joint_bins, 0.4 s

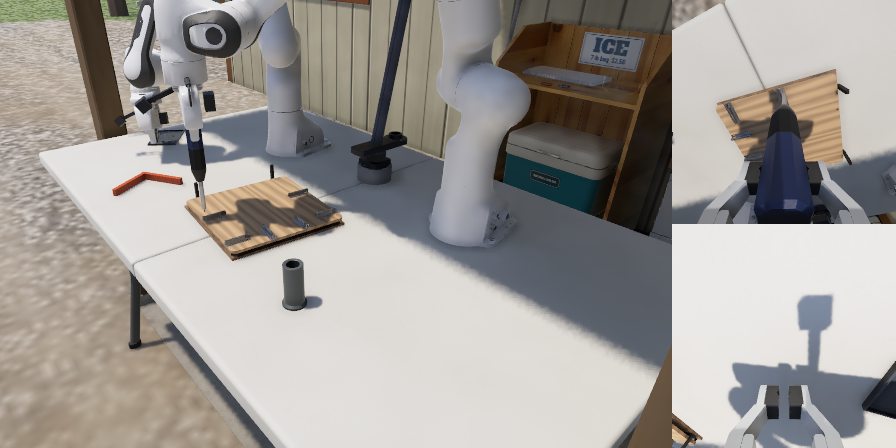R joints -40 17 5 146 32 24 -35, 416 -592 52, 8 24 -97, -49 -83 -25, 8. L joints 24 17 19 112 -6 52 24, 513 -45 238, 0 -1 -100, -37 -93 1, 33. Camera 945 966 587, -56 -67 -48, -77 64 0

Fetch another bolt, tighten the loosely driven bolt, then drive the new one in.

144 131 93 126 101 114 188 56 128 128 128 128 128 128 128 0
